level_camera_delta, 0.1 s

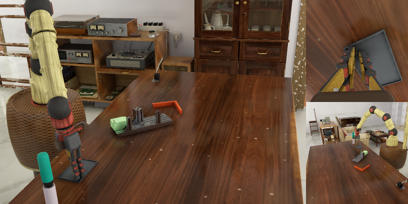R -322 786 1186, 11 99 2, -70 7 71, 10. Base. Camera 809, -2 39 92, 100 4 0

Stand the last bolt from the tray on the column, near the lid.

R500500500500500500497 B500500500
